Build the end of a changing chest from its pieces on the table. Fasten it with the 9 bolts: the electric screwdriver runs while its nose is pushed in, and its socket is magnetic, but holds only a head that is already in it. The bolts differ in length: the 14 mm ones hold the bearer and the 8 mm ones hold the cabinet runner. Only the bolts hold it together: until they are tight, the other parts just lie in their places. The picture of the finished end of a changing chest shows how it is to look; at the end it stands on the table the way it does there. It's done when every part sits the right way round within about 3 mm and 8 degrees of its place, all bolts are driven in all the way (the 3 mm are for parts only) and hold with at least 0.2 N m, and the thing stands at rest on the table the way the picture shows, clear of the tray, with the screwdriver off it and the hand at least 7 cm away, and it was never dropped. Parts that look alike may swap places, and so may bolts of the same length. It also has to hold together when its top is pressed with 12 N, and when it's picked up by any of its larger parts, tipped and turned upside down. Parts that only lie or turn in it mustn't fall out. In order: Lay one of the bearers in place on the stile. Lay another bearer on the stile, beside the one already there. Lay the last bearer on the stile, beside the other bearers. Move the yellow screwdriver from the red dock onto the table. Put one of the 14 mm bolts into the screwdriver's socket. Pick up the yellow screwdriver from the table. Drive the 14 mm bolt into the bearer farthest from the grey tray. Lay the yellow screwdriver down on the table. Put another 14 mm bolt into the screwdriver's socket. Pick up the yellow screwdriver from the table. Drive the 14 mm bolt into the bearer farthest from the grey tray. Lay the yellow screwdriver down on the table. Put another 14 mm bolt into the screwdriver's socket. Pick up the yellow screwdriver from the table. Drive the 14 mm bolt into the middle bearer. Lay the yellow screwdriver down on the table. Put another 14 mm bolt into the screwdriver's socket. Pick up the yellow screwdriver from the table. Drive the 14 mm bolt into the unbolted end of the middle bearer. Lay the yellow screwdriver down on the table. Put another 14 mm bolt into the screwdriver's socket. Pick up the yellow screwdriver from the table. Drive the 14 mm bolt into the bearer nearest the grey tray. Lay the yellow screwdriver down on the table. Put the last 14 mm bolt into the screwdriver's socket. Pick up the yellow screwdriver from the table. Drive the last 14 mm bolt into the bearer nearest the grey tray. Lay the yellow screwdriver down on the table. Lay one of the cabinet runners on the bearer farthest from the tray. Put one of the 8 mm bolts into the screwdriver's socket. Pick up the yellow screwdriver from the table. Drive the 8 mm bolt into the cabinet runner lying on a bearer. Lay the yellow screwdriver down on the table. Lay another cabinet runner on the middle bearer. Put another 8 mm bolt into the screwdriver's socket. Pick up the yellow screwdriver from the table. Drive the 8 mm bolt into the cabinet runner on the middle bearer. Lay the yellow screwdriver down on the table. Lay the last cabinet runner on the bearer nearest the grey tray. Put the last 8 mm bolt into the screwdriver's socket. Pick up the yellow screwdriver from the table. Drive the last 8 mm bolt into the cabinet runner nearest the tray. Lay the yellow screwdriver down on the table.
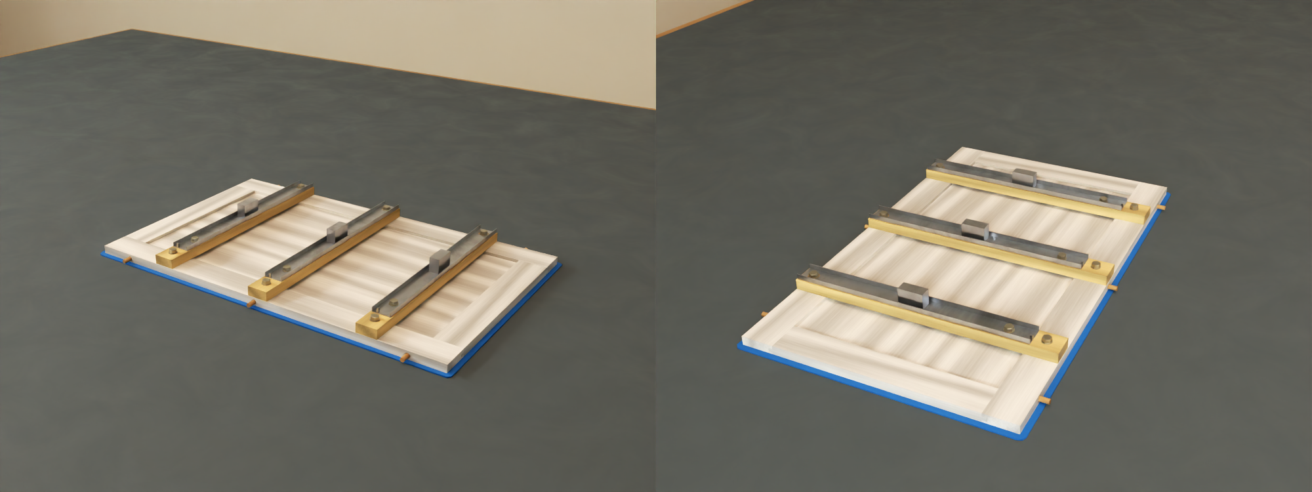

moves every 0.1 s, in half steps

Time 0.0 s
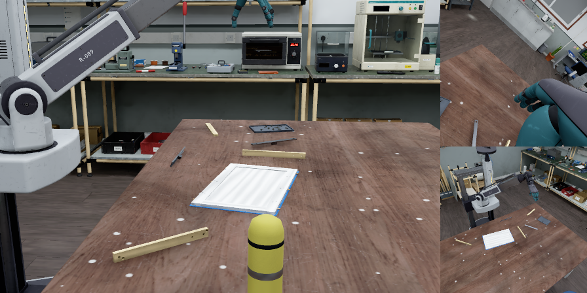C515 R524503641500600500600500490093t515490622i521603619m504605623r487605619l472601598e478467629

R501500498
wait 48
R502498496
R502490496
R502480496
R501472498
R501464498
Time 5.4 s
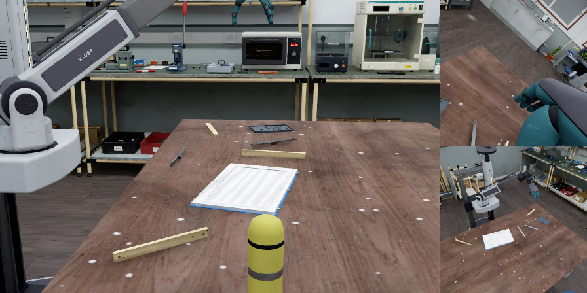C515 R524501640500600500600500490093t515490622i521603619m504605623r487605619l472601598e478464629

R503454499e500452500
R504446497e498442499
R502440496e496434498
R502438496e496432498
R501432498e496426500
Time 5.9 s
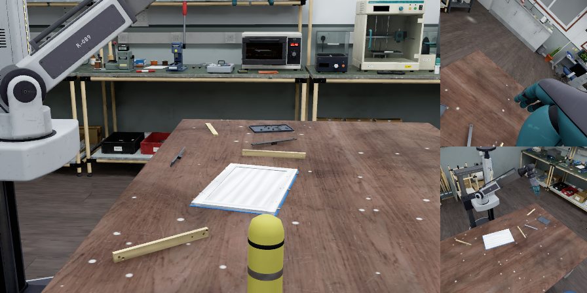C515 R524487640500600500600500490093t515490622i521603619m504605623r487605619l472601598e478449629

R501428498e496422500
R501426498e496418498
R504424497e496416498
R504426497e495416497
R502428496e495416497
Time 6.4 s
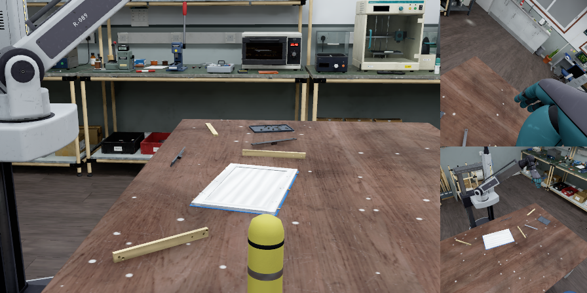C515 R524465640500600500600500490093t515490622i521603619m504605623r487605619l472601598e479430629

R501432498e493420496
R503434499e492422498
R504440497e493426496
R502448496e491434495
R502456496e491440495
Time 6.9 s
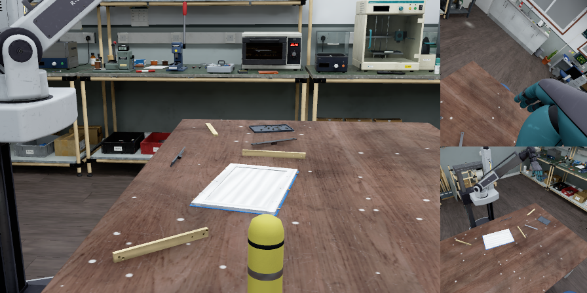C515 R524449640500600500600500490093t515490622i521603619m504605623r487605619l472601598e479413629

R501464498e490448497
R504472497e493458496
R504482497e493468496
Re493478496
Re492486498
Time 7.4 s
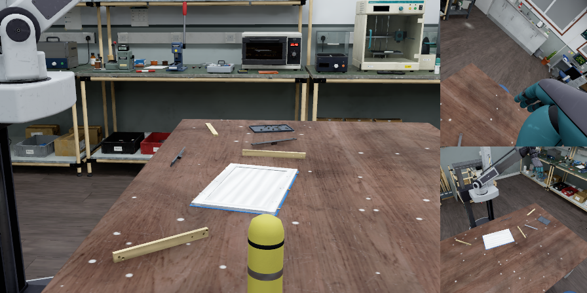C515 R524441640500600500600500490093t515490622i521603619m504605623r487605619l472601598e479406629

Re492488498
Re493484496
R502498496e495488497
Re495490497
hold
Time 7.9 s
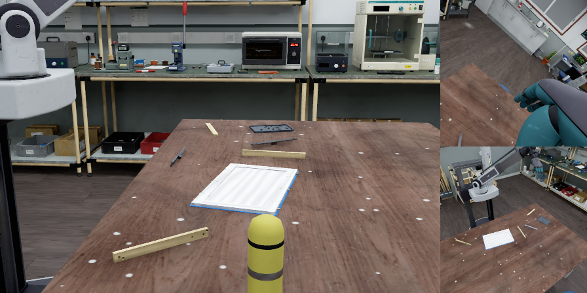C515 R524441640500600500600500490093t515490622i521603619m504605623r487605619l472601598e478406629

Rm500498500
Ri498500500m500480500r500490503l500497501
Ri496500500m500457492r500466500l501481506
Ri495500499m502440473r502438482l505453501
Rm502453468r503441465l509438479
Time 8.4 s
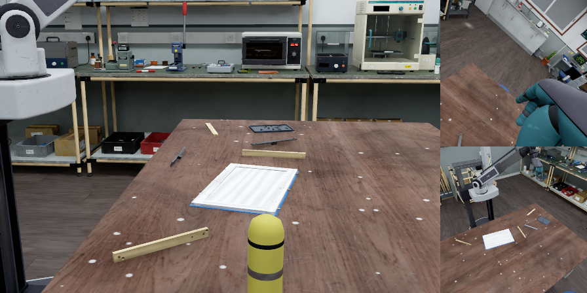C515 R524441640500600500600500490073t515490622i517603619m504553609r487558615l474570604e478406629

Rm502475476r504460459l509451470
Rm501492489r503485473l507475471
Rm501496492l502494488
Rr500499495l502499497
Rm500498496r500499497l501499498
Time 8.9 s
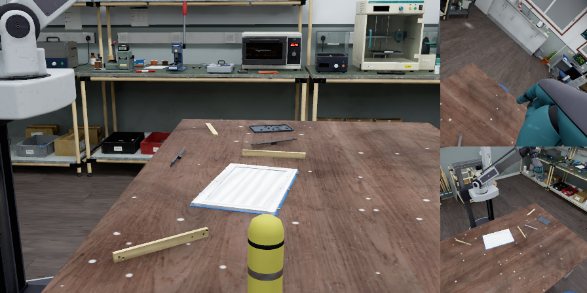C515 R524441640500600500600500490065t515490622i516603619m507537587r491532580l481532574e478406629

Rl501500497
Rl501500497
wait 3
R502504492t500504500i499497501
R501514480502500501500t500507500i499494502
R497530462t500510500i499491503
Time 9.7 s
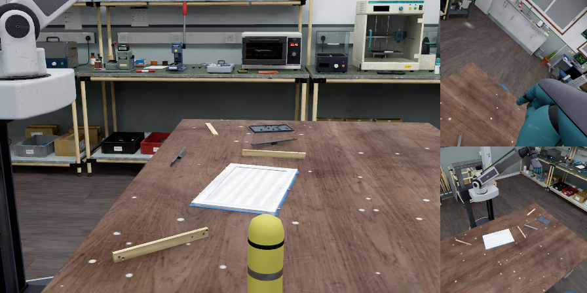C515 R524443638500600501600500490058t515495622i515599620m506536587r491531578l481532571e478407628

R495546444503502504500t500511500i500490503
R493554429503502504500t500510496i500490498
R493558425503502504500t500511489i500489491
R492560424503502504500t500510487i500489485
R491560426504502505500t501509489i502490486
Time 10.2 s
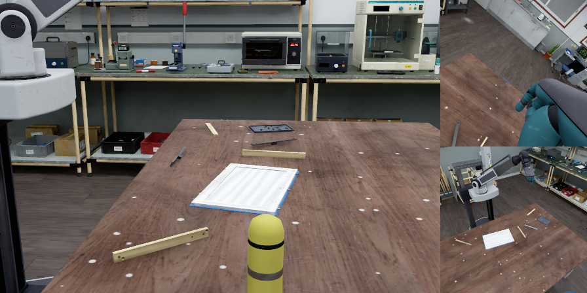C515 R521458620497600503599503489032t515512611i515582611m506536587r491531578l481532571e476420612

R491560426504502505500t501509492i502490491
R492562424503502504500t502509495i502490497
R492562424503502504500t501510496i501491499
R492560424503502504500t500504498i500495500
R493560425503502504500t500504499i500497500
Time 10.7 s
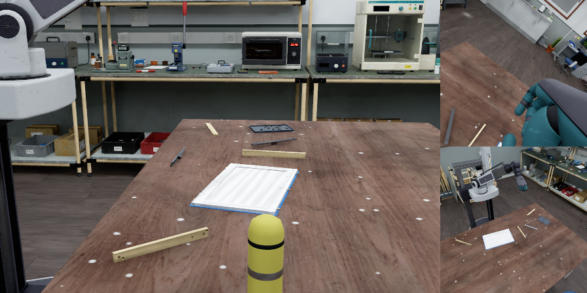C515 R518475601494600507599507487014t517524604i517570606m506536587r491531578l481532571e473435593

R494562423503502504500t500502500i500499500
R493562422503504504500t500502500i500497499m500500499r500500499l501500499
R490564423503504504500t500504499i501494498m500499496r500499496l502499496
R492564424504502502500t500506498i501492497m500498496
R492562424504502502500t501501500i500501500m500501501r500500501l501500501
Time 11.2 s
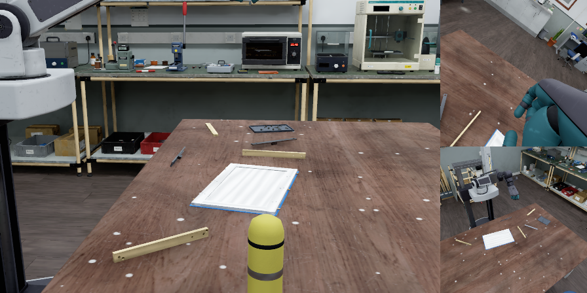C515 R516492581492599511598510485005t517529603i518563604m506535583r491531575l482531567e470450576

R492562424503502504500
R493560425503502504500m500501503l500501502
R492560424503502504500m500500502l500501502
R490560423503502504500m500500501
R489562425503502504500
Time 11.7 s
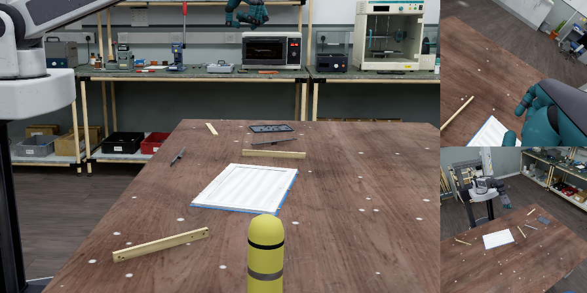C515 R513507563489598514598513484010t518527604i518568605m506536587r491531578l482532570e468463558

R491562426503502504500
R491562426503502504500
R492562424504502502500
R492564424504502502500
R492562424503502504500
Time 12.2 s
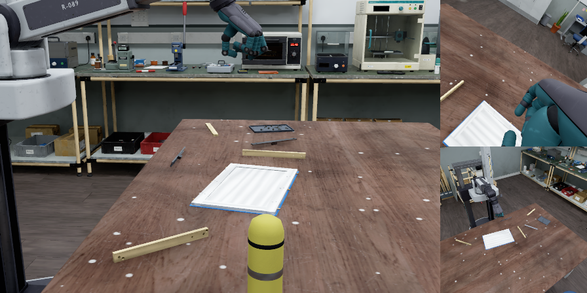C515 R510526541486597519597517483010t518527604i518568605m506536587r491531579l482532571e466477541

R492560424503502504500
R492562424503504504500
R493562427503504504500
R493562427503502504500
R493562425503502504500
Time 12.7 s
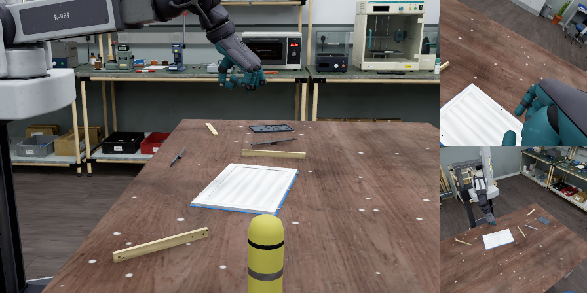C515 R508541523484596522596520482010t518527604i518568605m506536587r491531579l482532571e466490523

R493562427
R492560428501502503500
R492558428504502502500
R493550438504502502500
R495536457
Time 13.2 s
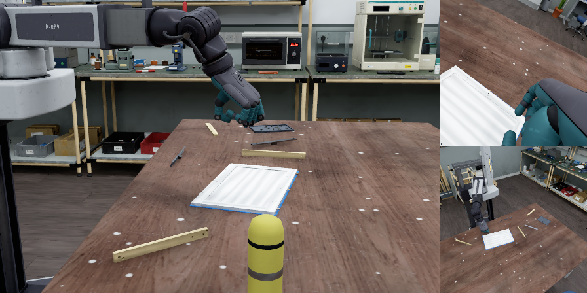C515 R505557503482595526595523481010t518527604i518568605m506536587r491531579l482532571e466503506

R497520476
R500508491
hold
R503500499
R501500498
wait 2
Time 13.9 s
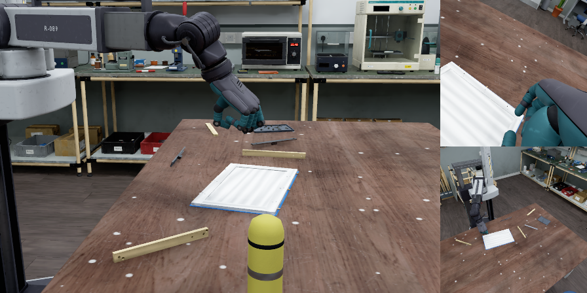C515 R505559501482595526595523481010t518527604i518568605m506536587r491531579l482532571e466505504

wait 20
R506502501500496500500
R510506503498488499500
R515510505498480499500
R521512506497476496500
R523512507498472495500
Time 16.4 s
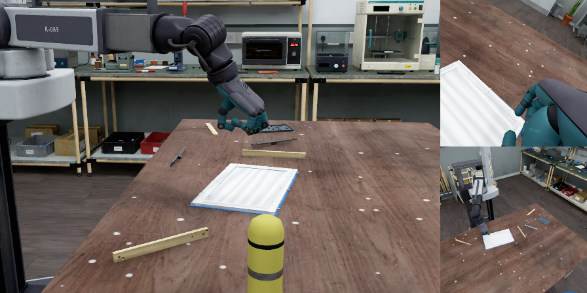C515 R508561502480596522597522493010t518527604i518568605m506536587r491531579l482532571e469507503

R523514507498470495500
R525516508497470496500
R525516508497470496500
R525514508498470495500
R523512507499470493500
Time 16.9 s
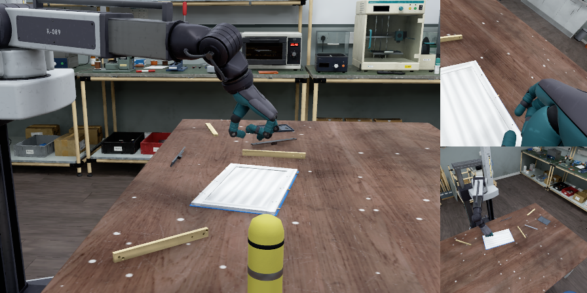C515 R514565504479597514596518520010t518527604i518568605m506536587r491531579l482532571e477510501

R521514506499470493500
R521514506500470496500
R523514507500470496500
R523514507500470496500
R521514506500472496500
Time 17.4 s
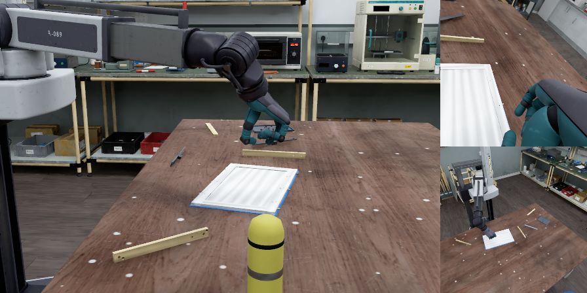C515 R520568506481598507588513546010t518527604i518568605m506536587r491531579l482532571e485514498

R520512506500476496500
R515508505500482496500
R510506503501488498500
hold
hold
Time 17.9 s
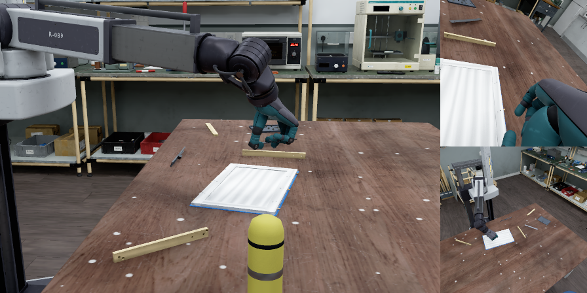C515 R523570507483598505580511559010t518527604i518568605m506536587r491531579l482532571e490516497

R500500500
hold
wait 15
R501500503499496497500
R502502505500490496500
R504502509499482493500
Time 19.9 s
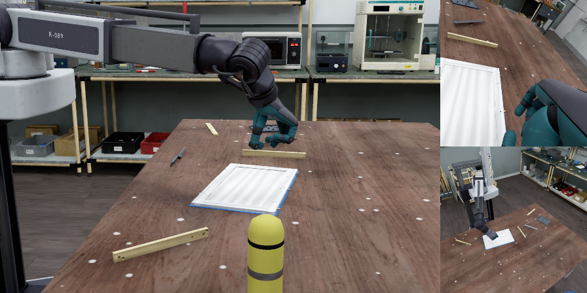C515 R523571508485599504577509563010t518527604i518568605m506536587r491531579l482532571e490516497

R504502513498476490500
R503504515499472488500
R503504515499470488500
R503504515499468488500
R503504515500468487500
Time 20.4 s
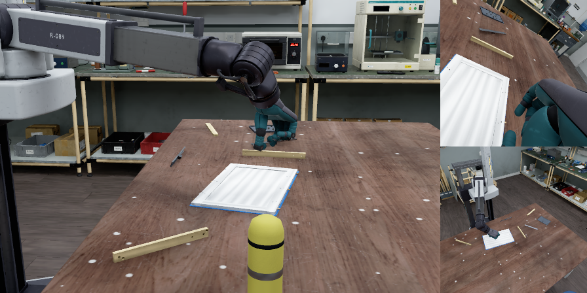C515 R525571512495600500558503581010t518527604i518568605m506536587r491531579l482532571e492518499

R504504513502470487500
R506504514502470487500
R504504513502468487500
R503504515504468488500
R503504515504470488500
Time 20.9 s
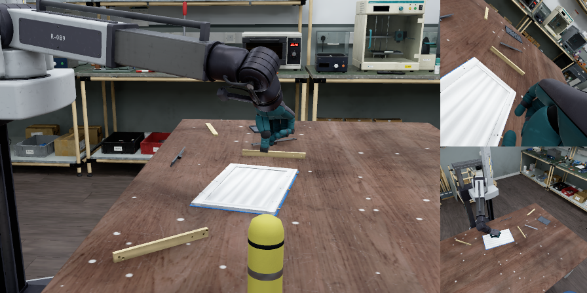C515 R526573516507600502532496595010t518527604i518568605m506536587r491531579l482532571e495520499

R506506514505470489500
R506504514505470489500
R504504513505472489500
R502504510504478493500
R502502505504486497500
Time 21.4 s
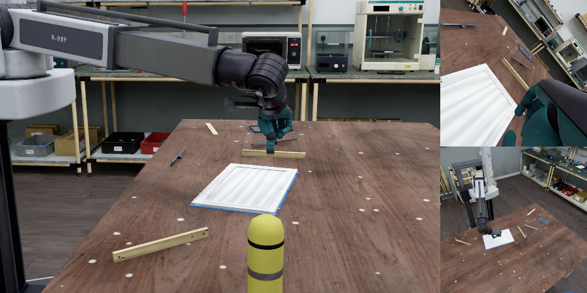C515 R527574519515599509508490599010t518527604i518568605m506536587r491531579l482532571e499523498

R504500502503494499500
hold
hold
R500502500500500500500
hold
R500500500
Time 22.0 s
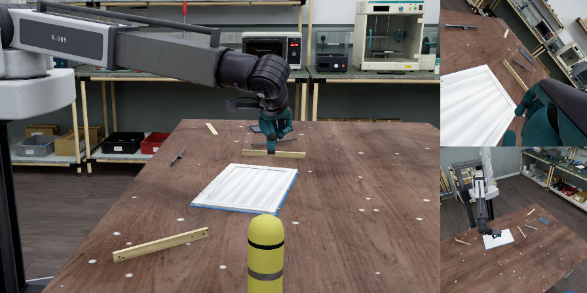C515 R527574520515598510506489599010t518527604i518568605m506536587r491531579l482532571e500524498

hold
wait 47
R497500496500502500500
R494502490499508502500
R487502482499516502500
R476504472496524503500
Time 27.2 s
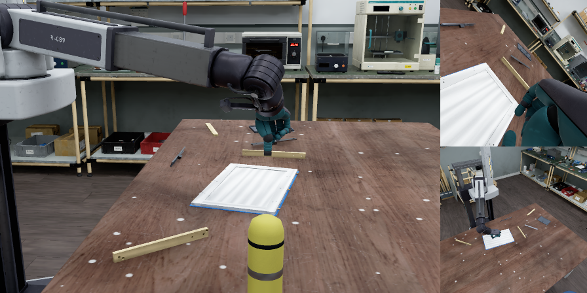C515 R525574517515599508515490598010t518527604i518568605m506536587r491531579l482532571e497523497

R468504466495530504500
R465504459497534505500
R464504457497536505500
R464506457497536505500
R465506459497536505500
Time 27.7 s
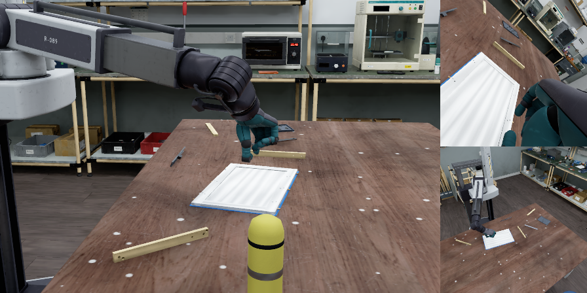C515 R516575507512599502542493590010t518527604i518568605m506536587r491531579l482532571e481523493

R465506458497536505500
R465504458497536505500
R465504458498536508500
R463506459498536508500
R465506458499536506500
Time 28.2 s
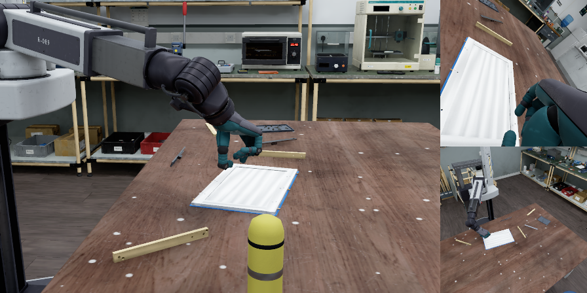C515 R506577495506600497570498571010t518527604i518568605m506536587r491531579l482532571e467523489

R465506458499536506500
R465506458499536506500
R465504458499536506500
R465504458501536507500
R464504457501536507500
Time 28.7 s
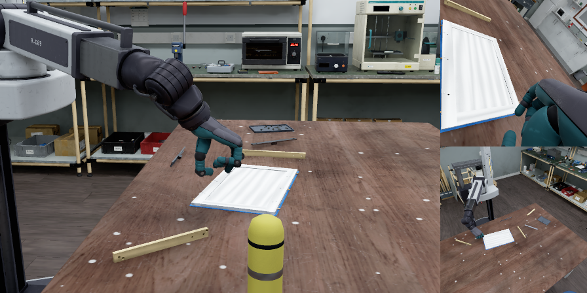C515 R496578484499600497590502544010t518527604i518568605m506536587r491531579l482532571e455523486

R464506457501536507500
R465506458502536505500
R465504458502534505500
R466504456502534505500
R465506455502536505500
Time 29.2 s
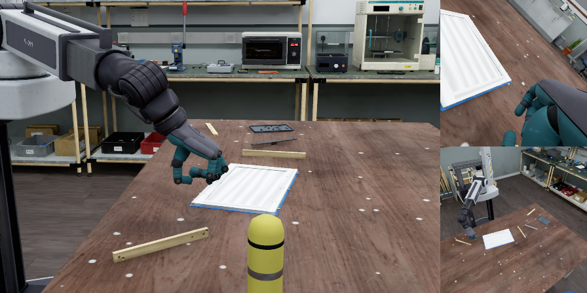C515 R486579472494600501599506512010t518527604i518568605m506536587r491531579l482532571e446523482

R465506455504536506500
R465504458504536506500
R465504458502536505500
R465506458503536504500
R465506458504536505500
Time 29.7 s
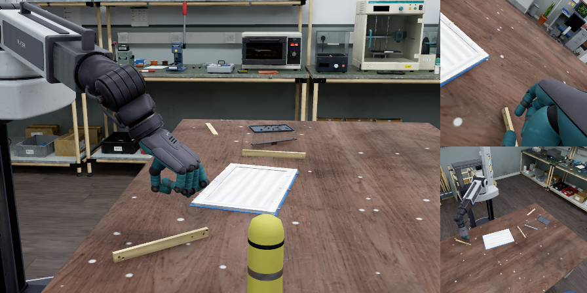C515 R475581459491599508596511476010t518527604i518568605m506536587r491531579l482532571e438524478

R464506457504536505500
R464506457504536505500
R466506456505536503500
R466506456505536503500
R464506457505536503500
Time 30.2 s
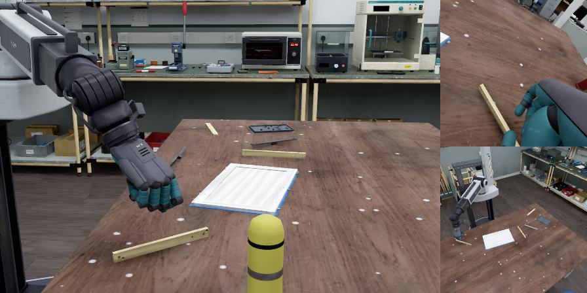C515 R466582448493598517583516446010t518527604i518568605m506536587r491531579l482532571e431524472

R464506457505534503500
R464504457504536502500
R465506459504536502500
R466508460505534503500
R471514465504528500500
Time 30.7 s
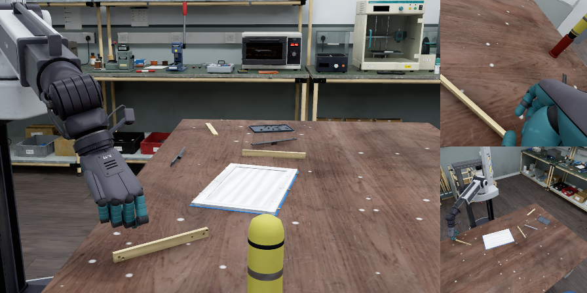C515 R457584438498597523563519425010t518527604i518568605m506536587r491531579l482532571e425525466

R480522474503520499500
R489526486502512501500
R496524494
R501516498499502502500
hold
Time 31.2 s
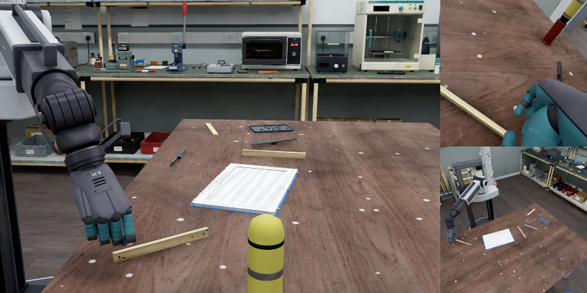C515 R454589434500597525555521419010t518527604i518568605m506536587r491531579l482532571e423530463

hold
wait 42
R502496501
R502488501
R502476501
R502466501
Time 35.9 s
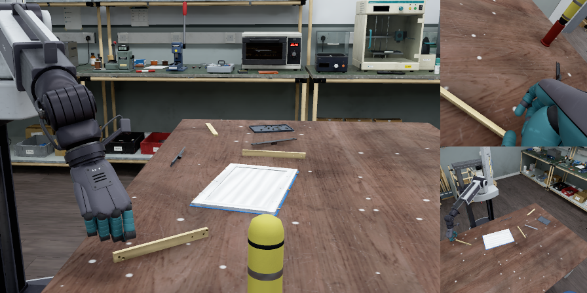C515 R454587434500597525555521419010t518527604i518568605m506536587r491531579l482532571e423528464

R502458501
R502456501
R502464501
R503474499
R503486499
